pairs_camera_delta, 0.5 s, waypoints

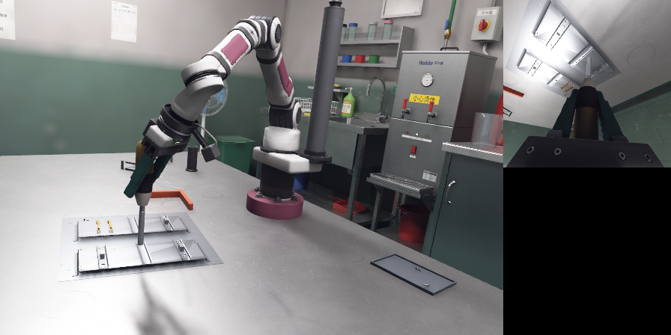R -213 39 728, -54 75 38, -42 15 -90, 33. Camera 376, 10 -97 -22

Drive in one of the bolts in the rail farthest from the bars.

position x=+73 y=+7 z=+35 rotation rx=+0.3 ry=+0.5 rz=-0.4 grip=-33
